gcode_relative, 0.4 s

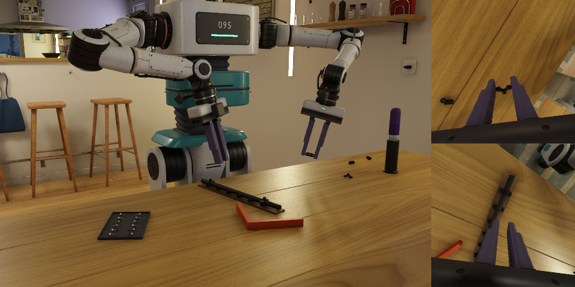R 303 -110 100, 15 20 -97, -40 91 13, 16. L 333 213 82, -14 -20 -97, -73 -65 23, 29. Base. Camera 1261 -707 379, -84 51 -20, 52 86 0

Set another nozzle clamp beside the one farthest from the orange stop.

T1 G91 G1 X21.5 Y5.8 Z12.7 A3.8 B-4.6 C4.6 S16.0
T2 G91 G1 X21.7 Y-35.3 Z4.2 A-0.4 B6.6 C14.8 S0.9
